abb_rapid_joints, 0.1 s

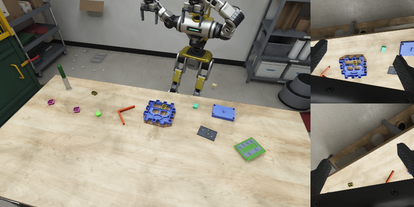R joints 1 124 39 111 -41 107 -134, 276 -294 466, 0 0 -100, 9 100 0, 110. L joints 127 14 -68 91 -49 115 -92, 279 24 507, 0 0 -100, 9 100 0, 110. Torso joints 403. Base. Camera 1459 400 983, -62 -34 -71, -48 88 0
T_ROB_R: MoveAbsJ [1.3,124.3,38.6,110.9,-41.4,107.0,-134.0], vmax, fine, tool0;
T_ROB_R: g_MoveTo 110.0;
T_ROB_L: MoveAbsJ [127.2,14.4,-68.0,90.7,-49.0,115.4,-91.9], vmax, fine, tool0;
T_ROB_L: g_MoveTo 110.0;
Set_torso [403.0];
Set_base [0.0,0.0,0.0];

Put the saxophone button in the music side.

T_ROB_R: MoveAbsJ [2.9,123.2,37.9,111.3,-41.5,108.2,-132.6], vmax, fine, tool0;
T_ROB_L: MoveAbsJ [127.0,13.2,-67.7,89.9,-49.4,115.5,-93.1], vmax, fine, tool0;
Set_base [0.0,0.0,-6.2];
